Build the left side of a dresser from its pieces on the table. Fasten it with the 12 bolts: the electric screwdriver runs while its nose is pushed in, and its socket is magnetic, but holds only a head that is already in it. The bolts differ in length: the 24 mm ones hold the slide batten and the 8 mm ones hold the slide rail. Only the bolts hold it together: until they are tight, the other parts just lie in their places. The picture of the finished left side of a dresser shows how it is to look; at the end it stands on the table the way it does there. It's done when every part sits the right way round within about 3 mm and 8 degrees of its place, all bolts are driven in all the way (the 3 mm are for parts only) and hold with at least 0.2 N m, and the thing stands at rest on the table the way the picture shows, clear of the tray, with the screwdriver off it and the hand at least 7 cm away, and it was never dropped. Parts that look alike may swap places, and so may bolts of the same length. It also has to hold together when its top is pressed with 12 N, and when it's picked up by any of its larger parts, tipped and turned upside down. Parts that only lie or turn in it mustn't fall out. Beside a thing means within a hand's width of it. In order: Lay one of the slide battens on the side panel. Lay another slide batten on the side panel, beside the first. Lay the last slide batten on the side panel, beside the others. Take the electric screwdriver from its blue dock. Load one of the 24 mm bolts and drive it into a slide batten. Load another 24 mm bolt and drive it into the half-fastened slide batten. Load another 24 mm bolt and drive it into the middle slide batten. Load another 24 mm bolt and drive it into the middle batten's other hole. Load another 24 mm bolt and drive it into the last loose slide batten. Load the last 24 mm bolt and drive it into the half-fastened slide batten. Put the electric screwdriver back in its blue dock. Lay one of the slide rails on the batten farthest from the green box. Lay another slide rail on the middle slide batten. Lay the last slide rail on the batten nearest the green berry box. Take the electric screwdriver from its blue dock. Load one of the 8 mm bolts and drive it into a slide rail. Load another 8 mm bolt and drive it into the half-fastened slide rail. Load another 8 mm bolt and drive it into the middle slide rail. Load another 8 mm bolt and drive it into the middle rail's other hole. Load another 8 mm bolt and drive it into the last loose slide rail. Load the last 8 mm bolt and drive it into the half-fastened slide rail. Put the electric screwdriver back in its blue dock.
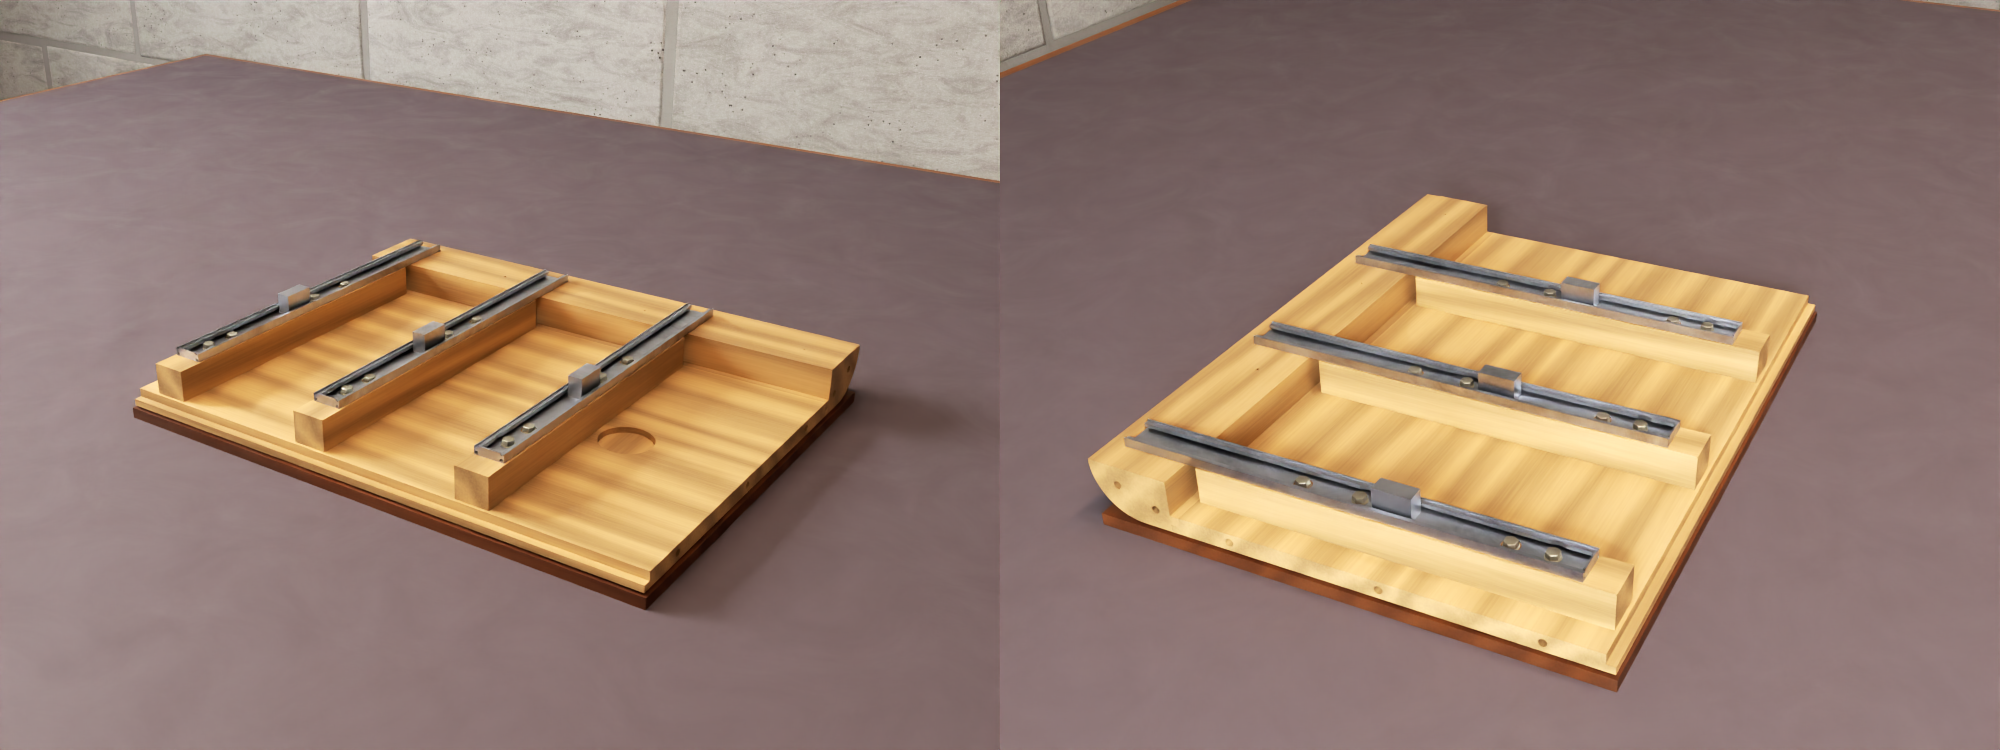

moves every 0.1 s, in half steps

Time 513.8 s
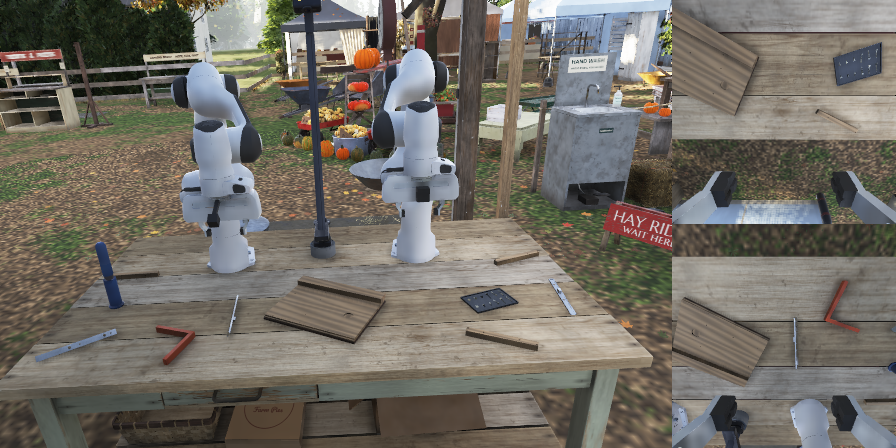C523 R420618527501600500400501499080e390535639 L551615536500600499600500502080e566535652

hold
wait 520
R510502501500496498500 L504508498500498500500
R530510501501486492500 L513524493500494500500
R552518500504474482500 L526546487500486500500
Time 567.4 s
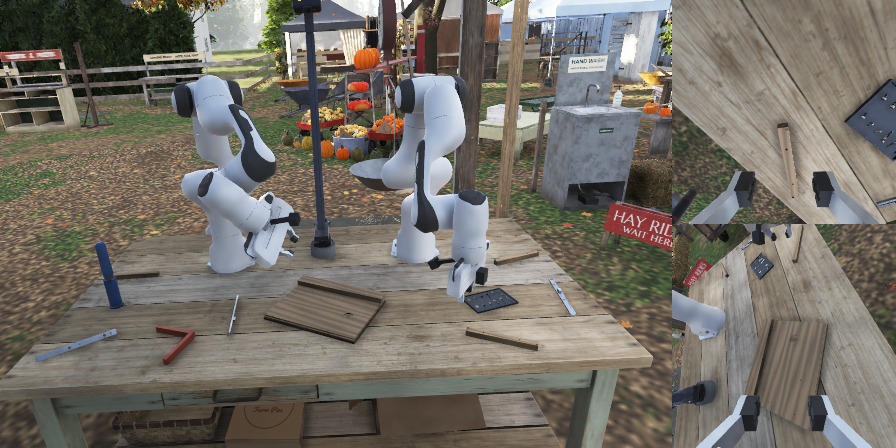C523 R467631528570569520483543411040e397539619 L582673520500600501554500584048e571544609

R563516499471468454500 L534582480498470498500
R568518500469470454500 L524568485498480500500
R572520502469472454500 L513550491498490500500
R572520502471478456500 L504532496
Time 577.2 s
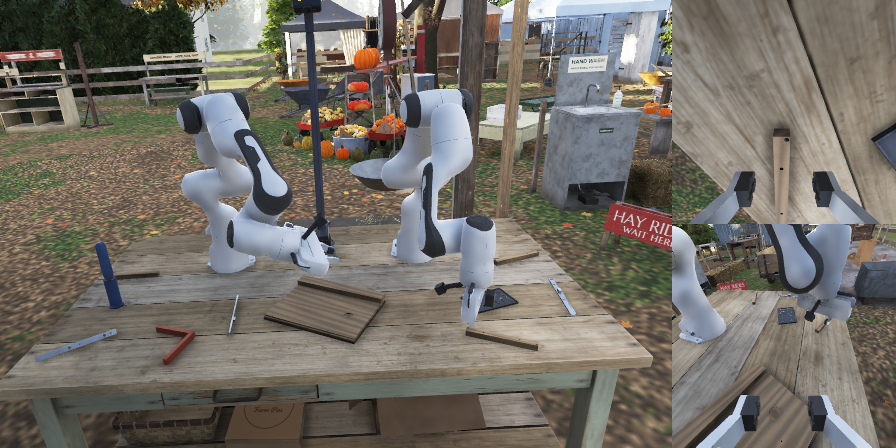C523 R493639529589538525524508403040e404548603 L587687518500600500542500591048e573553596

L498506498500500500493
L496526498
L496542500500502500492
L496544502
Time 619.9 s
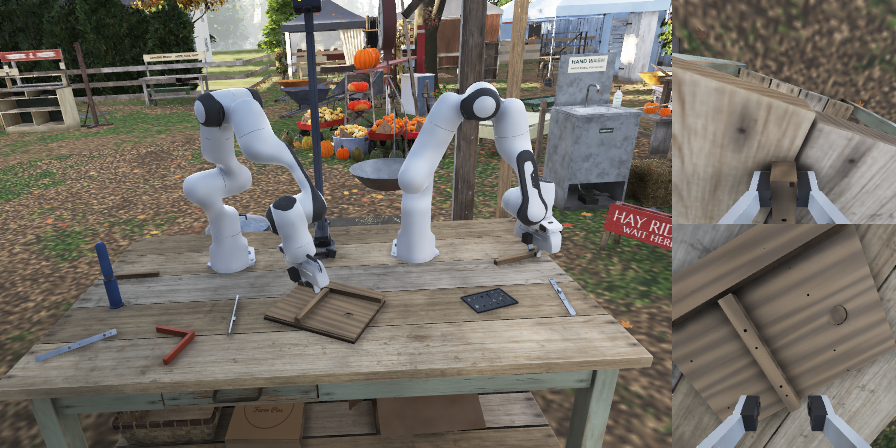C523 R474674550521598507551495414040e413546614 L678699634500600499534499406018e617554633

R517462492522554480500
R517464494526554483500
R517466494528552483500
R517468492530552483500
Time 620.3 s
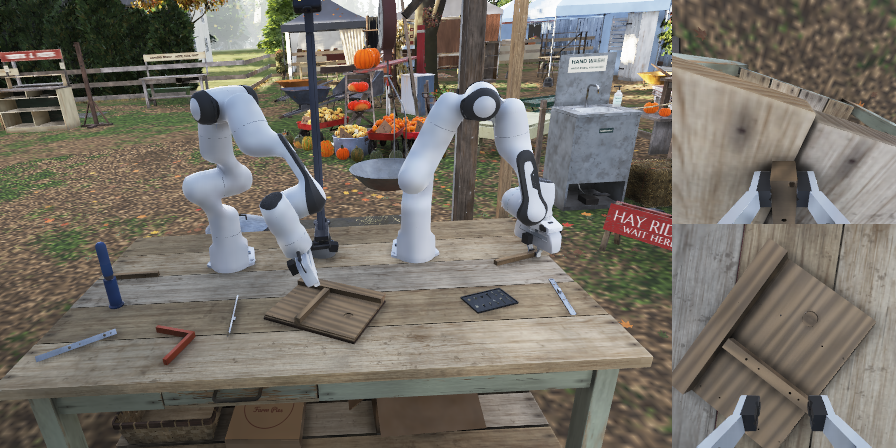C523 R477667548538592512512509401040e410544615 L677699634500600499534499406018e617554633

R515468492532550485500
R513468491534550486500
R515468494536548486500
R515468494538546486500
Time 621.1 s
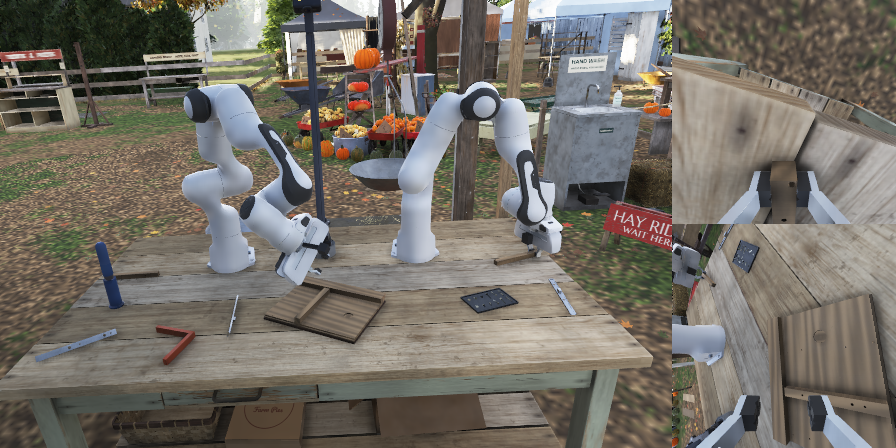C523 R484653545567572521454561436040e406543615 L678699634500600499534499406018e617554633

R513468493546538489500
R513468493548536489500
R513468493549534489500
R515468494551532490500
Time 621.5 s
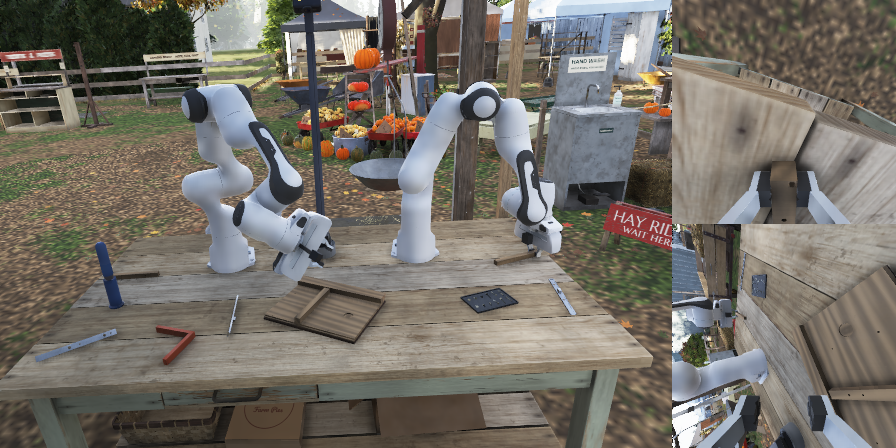C523 R486647544578558524447581476040e405543615 L678699634500600499534499406018e617554633

R515468494553530490500
R515466492555528492500
R515466492555526492500e505504494
R515464494555524492500
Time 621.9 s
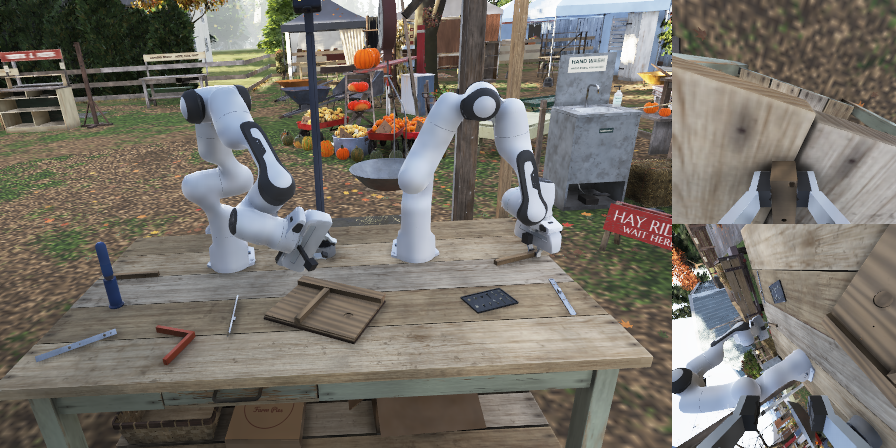C523 R489640543586545526450585517040e405543613 L677699634500600499534499406018e617554633

R515464494557522492500
R515460492559520493500
R519458492559516491500
R521454492559512491500
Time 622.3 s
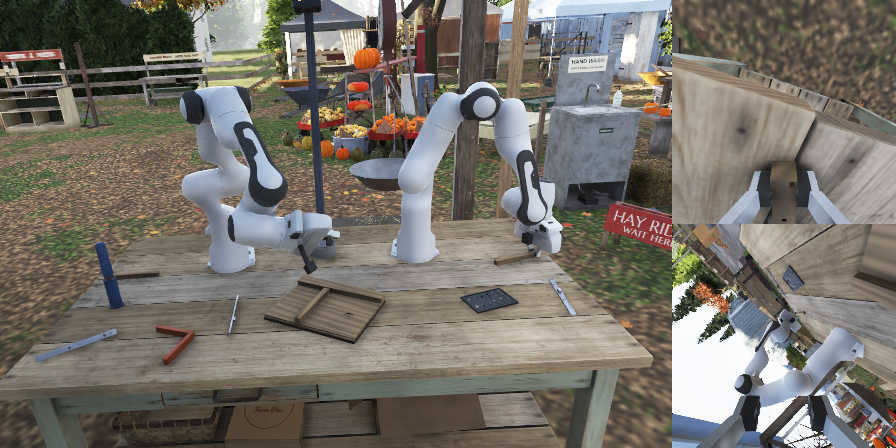C523 R493631541593526528462567564040e405544612 L678699634500600499534499406018e617554633

R523456493555510492500
R525458495549508495500
R528470501537504496500
R528484503519502496500
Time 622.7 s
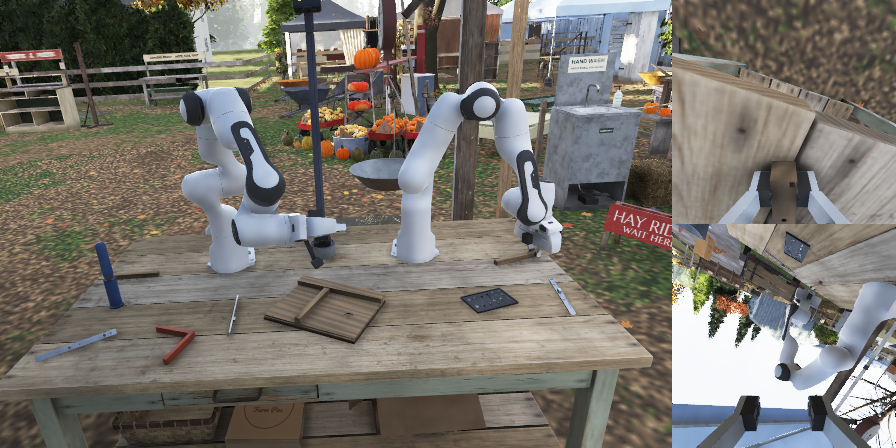C523 R499623540595512529469541586040e405545610 L678699634500600499534499406018e617554633

R522496504506502497500
R512498503
R502500500500500500500
R500500500
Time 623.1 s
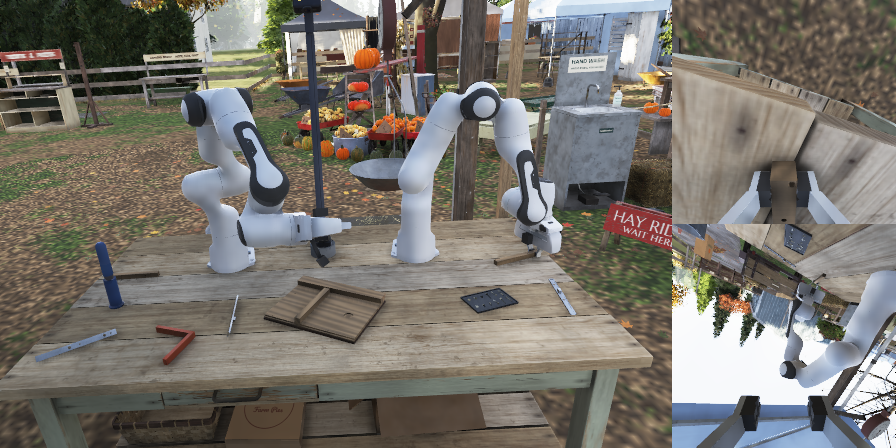C523 R501622541595510529470538587040e406545610 L678699634500600499534499406018e617554633

hold
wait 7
L500494500
L500482500
L491466493500500502500
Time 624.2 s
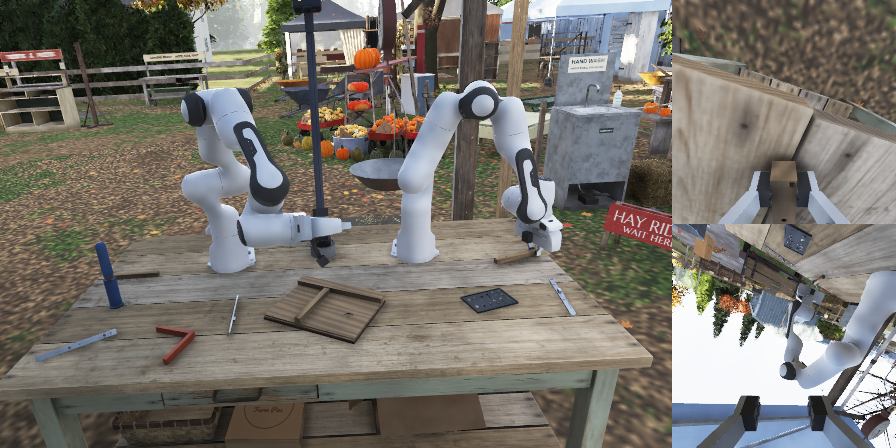C523 R501622541595510529470538587040e406545610 L677698634500600499534499406018e616553633

L472450483497502508500
L449446468497504512500
L431454456496504516500
L415466448494506519500
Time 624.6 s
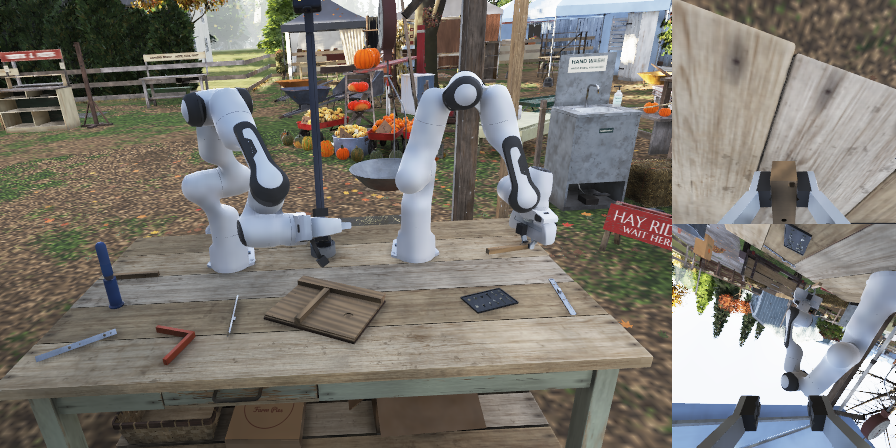C523 R502622541595510529470538587040e406545610 L665687626492600497531499405018e604545635

L412472446494506521500
L410476445491506523500
L410478445491506525500
L410478445491506525500
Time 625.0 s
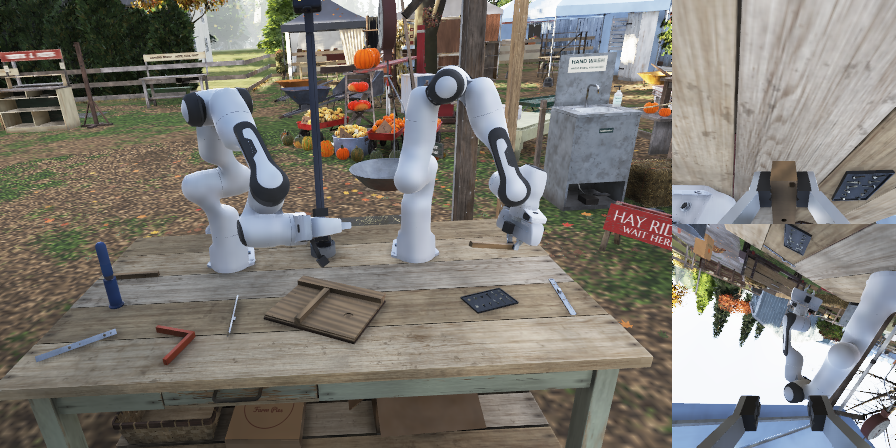C523 R501622541595510529470538587040e406545610 L646682615476597492528498404018e592539637

L410476444491508527500
L410476444489508529500
L410476444487506529500
L410478444487506529500
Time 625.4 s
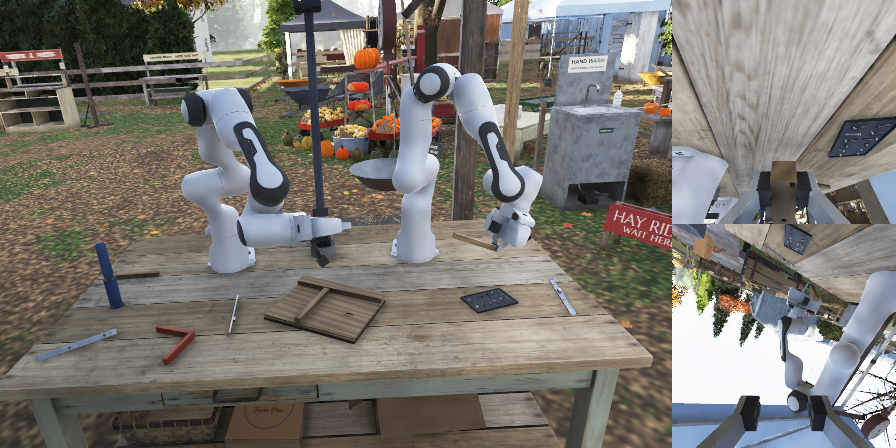C523 R501622541595510529470538587040e406545610 L627677603458590486523496403018e583537639

L410476445486508531500
L410476445486508531500
L410474444484506530500
L410476444484506532500
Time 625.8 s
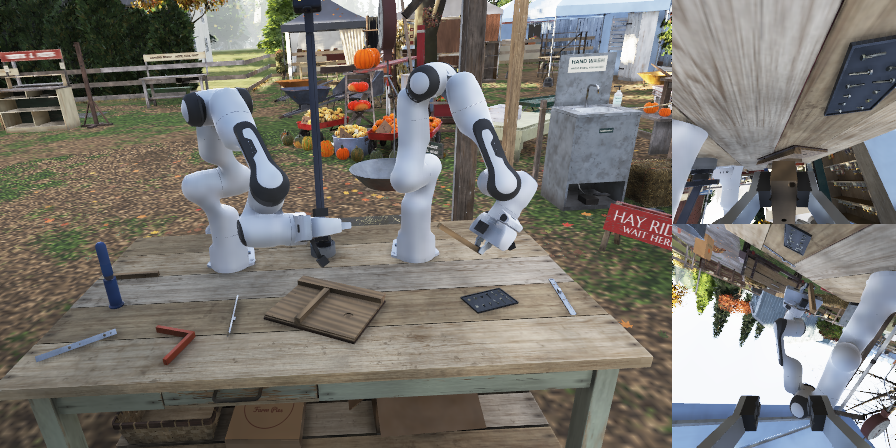C523 R501622541595510529470538587040e406545610 L608672591439577480519491402018e578536639

L410476444484506532500
L410478444484506532500
L408476445482504530500
L410476445482504530500
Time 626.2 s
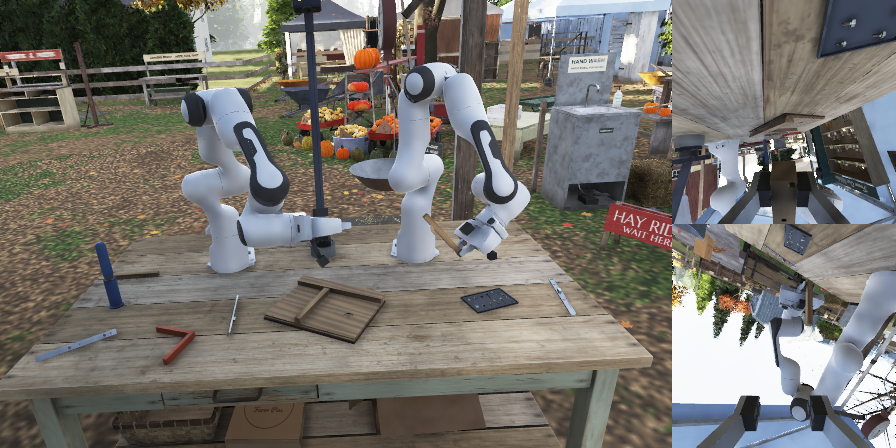C523 R501622541595510529470538587040e406545610 L589667580424560476518483403018e577536637

L412476444482504530500
L412476444482504530500
L412474446482502530500
L412474444482502530500
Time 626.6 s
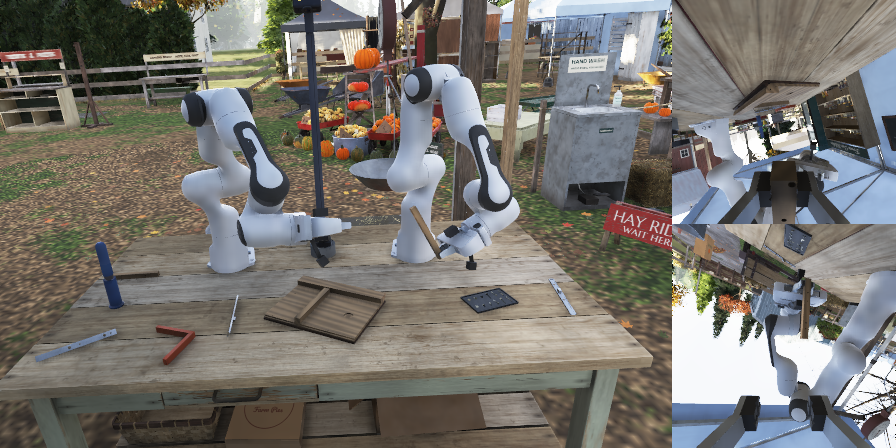C523 R501622541595510529470538587040e406545610 L570662568412539472519476405018e578537631

L412474444485502528500
L412474444485502526500
L412474444485500526500
L412474444485500524500
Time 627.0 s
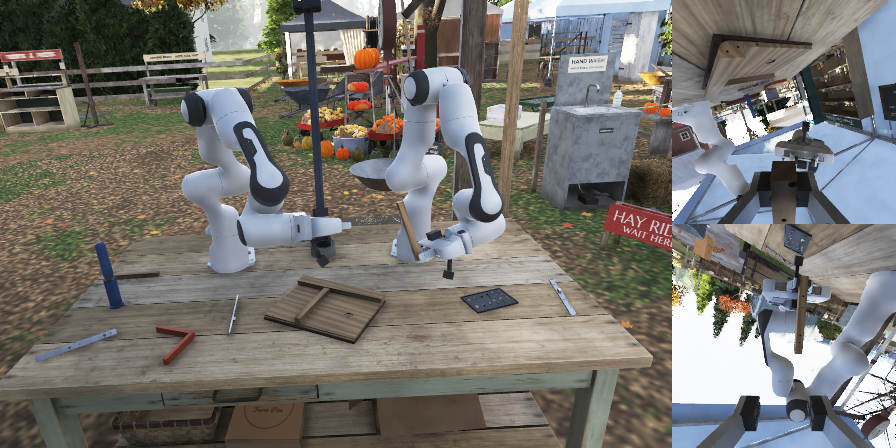C523 R501622541595510529470538587040e406545610 L551656556406519471523469408018e578539624

L412476446485500522500
L412476444485500522500
L412476446487498523500
L412474446490498519500
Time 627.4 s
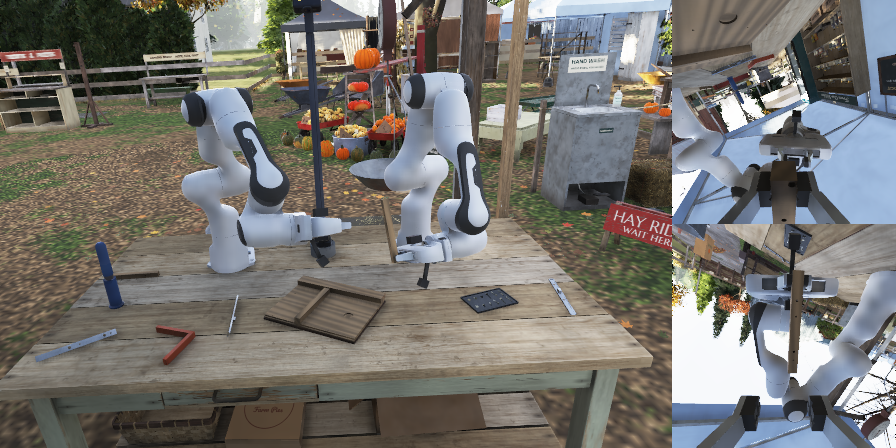C523 R501622541595510529470538587040e406545610 L532651545405501470527464411018e578542615

L412476446490498517500e498518464
L417480450490498515500
L432486460493498511500
L447490470495498507500
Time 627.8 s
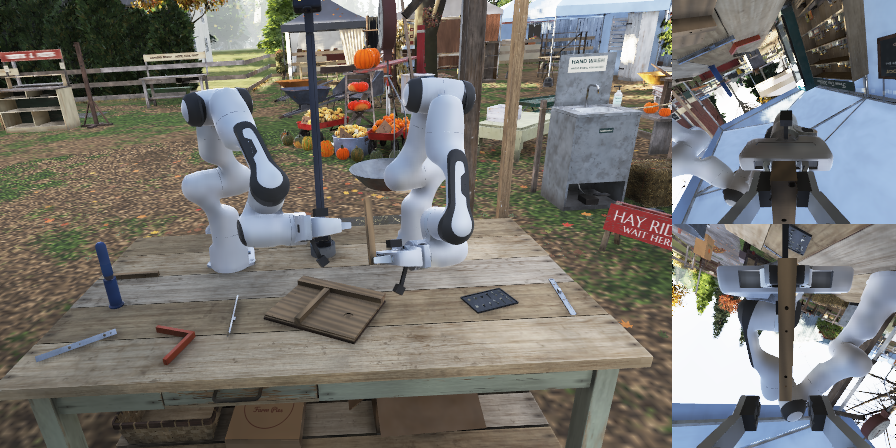C523 R501622541595510529470538587040e406545610 L516647535405491470531461413018e577546608

L460494479
L475496487
L489498493
hold
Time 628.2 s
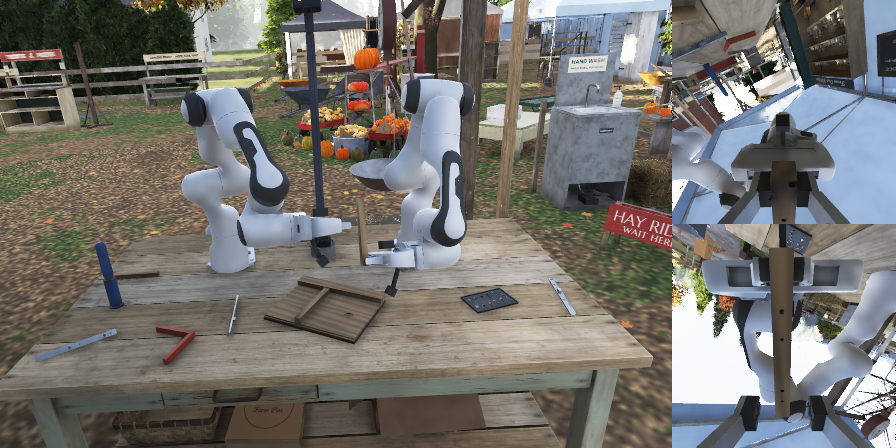C523 R501622541595510529470538587040e406545610 L511646533405490470532461413018e576547606

hold
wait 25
R506500501
R524500505
R539502510
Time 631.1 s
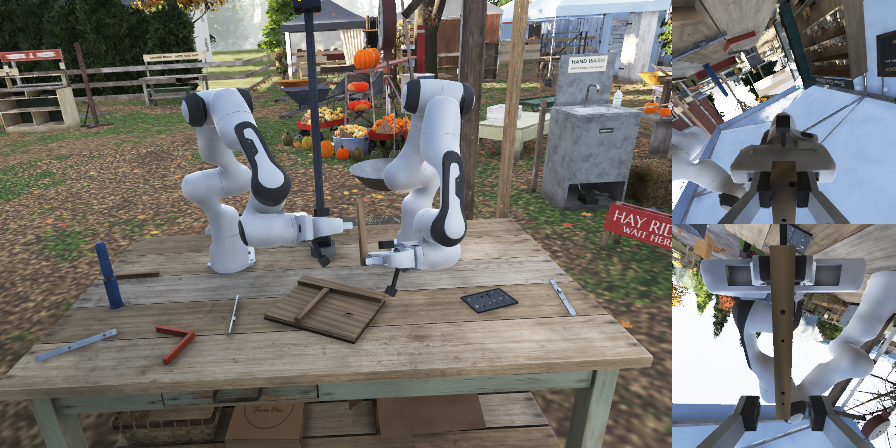C523 R503622541595510529470538587040e407545610 L512646533405490470532461413018e576547606

R543502511
R535502508500500500500
R527504509
R517502506
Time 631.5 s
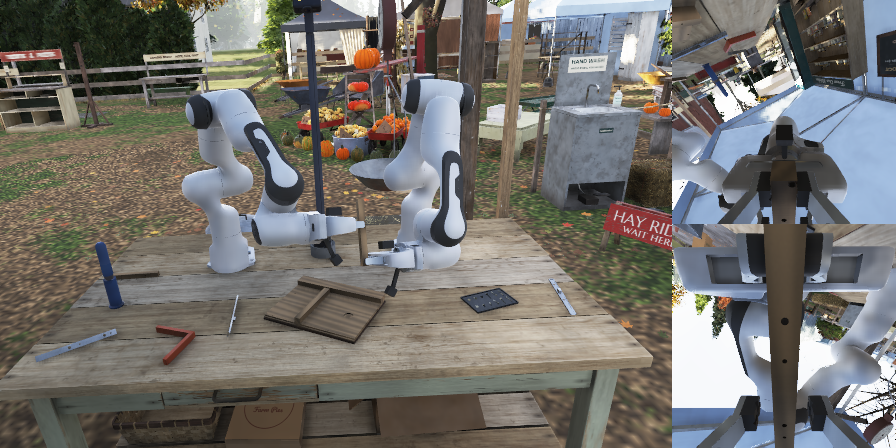C523 R511623543595510529469538587040e409547609 L511646533405490470532461413018e576547605

R508500503
R504500500
hold
R502500500
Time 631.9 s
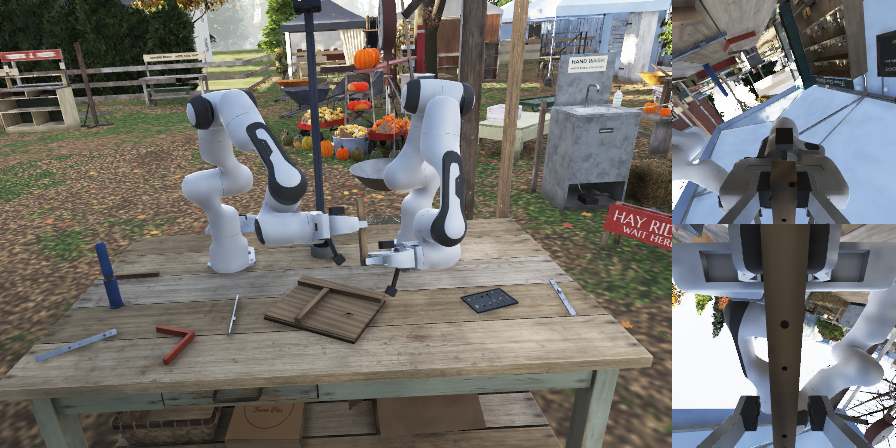C523 R513623544595510529469538587040e410547609 L512646533405490470532461413018e576547606

R502500500500500500460
hold
hold
hold
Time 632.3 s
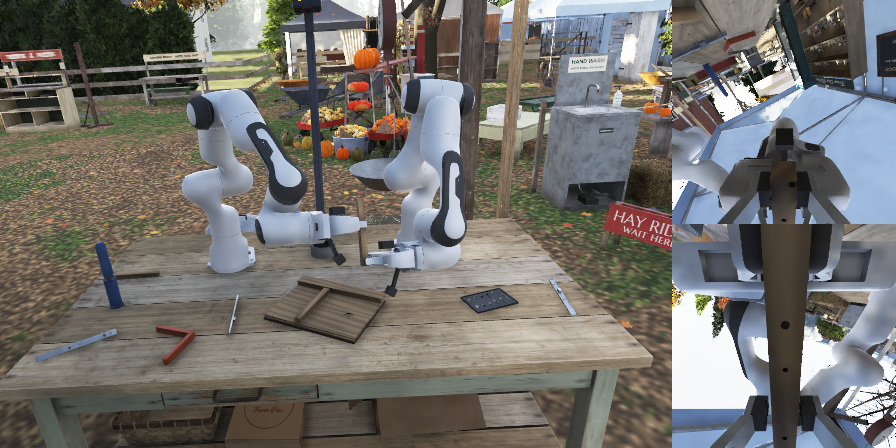C523 R513623544595510529469538587019e410547609 L512646533405490470532461413018e576547606

hold
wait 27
L500500500500500500519
hold
hold
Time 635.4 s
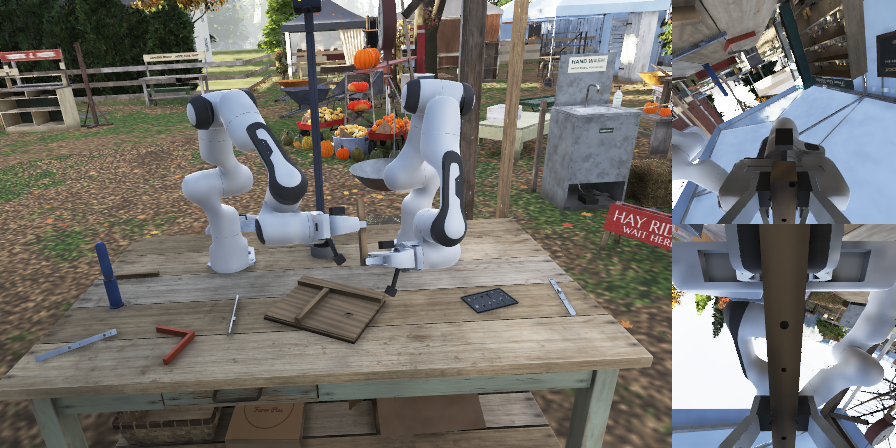C523 R513623544595510529469538587018e410547609 L511646533405490470532462413027e576547605

hold
hold
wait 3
L506502503
L523504509
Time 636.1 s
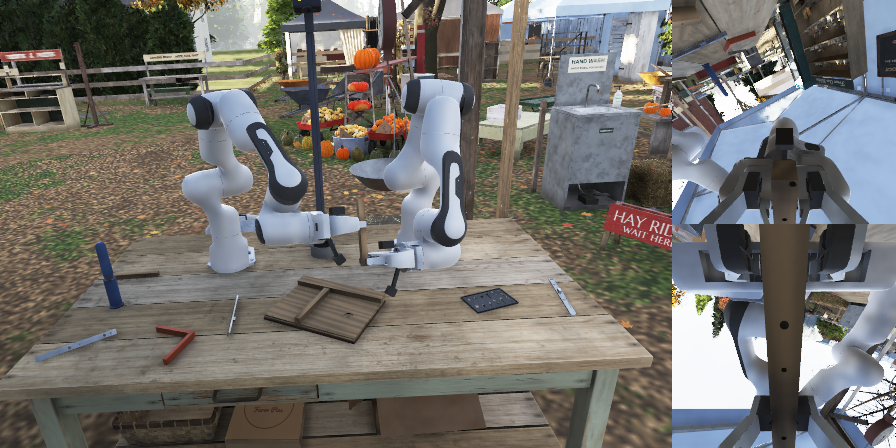C523 R513623544595510529469538587018e410547609 L512646533405490470532462413037e576547606

L547506515
L568508520
L582506523
L591504528
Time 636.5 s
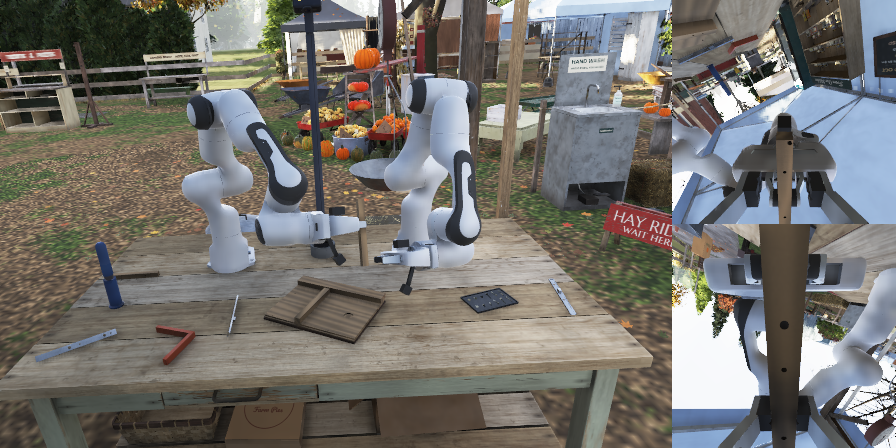C523 R513623544595510529469538587018e410547609 L525648537405490469532462413037e579546608

L593500531
L593494531500502502500
R494500499 L591486532
R482502496 L591482534
